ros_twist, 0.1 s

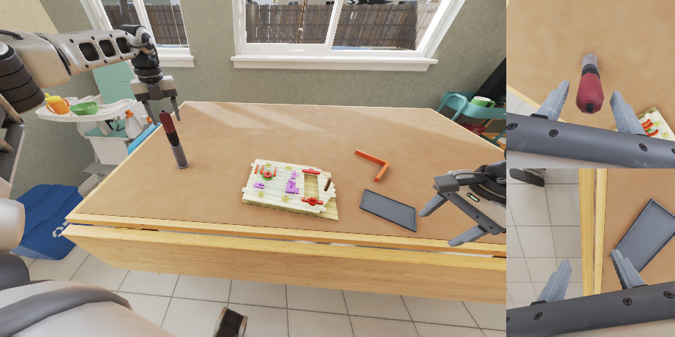R 441 -300 113, 0 0 -100, 88 47 0, 60. L 521 478 207, 1 0 -100, 70 -71 1, 62. Base. Head 20 42. Camera 119 28 460, 70 25 -67, 34 -94 0

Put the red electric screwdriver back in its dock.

right_twist: {linear: {x: 0.000, y: 0.000, z: 0.000}, angular: {x: 0.00, y: 0.00, z: 0.00}}
right_gripper: {position: 0.060}
left_twist: {linear: {x: -0.007, y: -0.001, z: 0.157}, angular: {x: 0.00, y: 0.00, z: 0.00}}
left_gripper: {position: 0.062}
cmd_vel: {linear: {x: 0.000, y: 0.000}, angular: {z: 0.00}}
head: {pan: 0.00, tilt: 0.00}
